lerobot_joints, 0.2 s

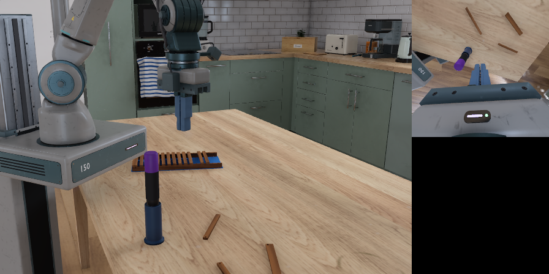R joints -38 23 -59 117 24 54 72, 467 -82 291, -1 0 -100, 96 -28 -1, 2. Torso joints 560. Base. Camera 911 -866 513, -43 86 -27, 90 45 0
{"j1.pos": -37.9, "j2.pos": 22.6, "j3.pos": -59.3, "j4.pos": 116.7, "j5.pos": 23.9, "j6.pos": 54.2, "j7.pos": 72.4, "grip.pos": 2, "t1.pos": 560.1, "forward.pos": 0.0, "left.pos": 0.0, "turn_left.pos": 0.0}

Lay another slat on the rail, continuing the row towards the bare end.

{"j1.pos": -36.7, "j2.pos": 24.0, "j3.pos": -57.8, "j4.pos": 116.0, "j5.pos": 25.1, "j6.pos": 53.7, "j7.pos": 71.1, "grip.pos": 6, "t1.pos": 560.0, "forward.pos": 0.3, "left.pos": 0.0, "turn_left.pos": 0.0}
